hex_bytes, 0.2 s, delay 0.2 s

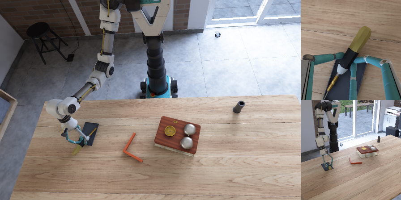R -501 1007 303, 12 93 -35, -91 24 34, 18, tips 0 -25 198, 4 10 195, -3 10 195. Base. Camera 1808, -8 86 50, 100 9 0

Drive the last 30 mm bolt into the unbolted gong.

8097FC80073580B802E4A800800800800800800800800800800800800
